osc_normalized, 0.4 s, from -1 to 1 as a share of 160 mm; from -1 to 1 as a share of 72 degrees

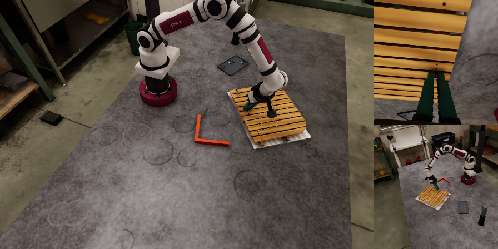R 402 22 49, -22 31 -93, -82 -58 0, 6. Camera 403 -648 745, -23 56 -79, 93 38 0

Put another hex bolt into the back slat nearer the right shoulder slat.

[0.000, 0.000, 0.000, 0.000, 0.000, 0.000, 0.47]
